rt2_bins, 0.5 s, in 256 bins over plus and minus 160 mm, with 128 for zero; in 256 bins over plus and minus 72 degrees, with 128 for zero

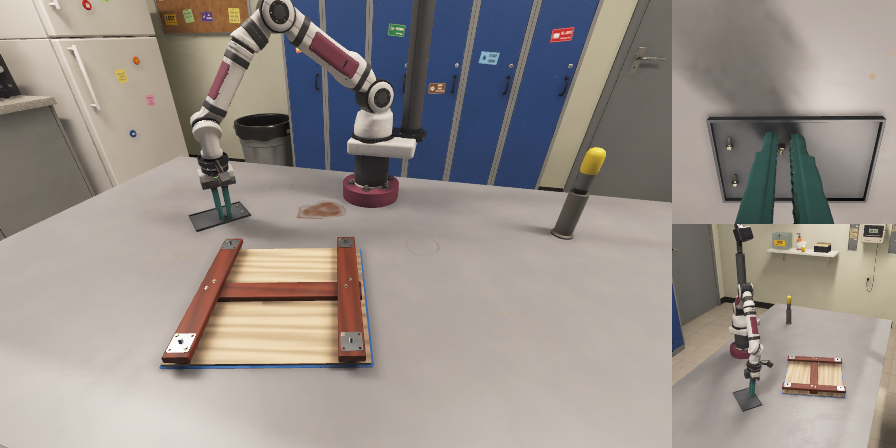R 247 -353 17, -10 -10 -99, 70 -71 0, 10. Camera 867 158 434, -81 -26 -52, -29 96 -2

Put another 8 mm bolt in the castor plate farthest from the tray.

0 128 128 127 128 128 128 255
